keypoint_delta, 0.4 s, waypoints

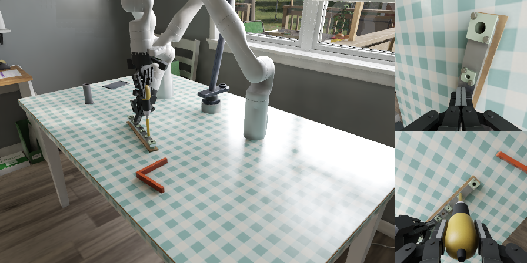R -199 355 1070, 0 100 -2, -29 -2 -96, 36. L -265 524 1199, -38 87 -33, 65 50 57, 0. Camera 1339, 0 44 90, 100 1 0

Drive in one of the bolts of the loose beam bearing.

R505485475497500491503500509 L500510500500500500500500500
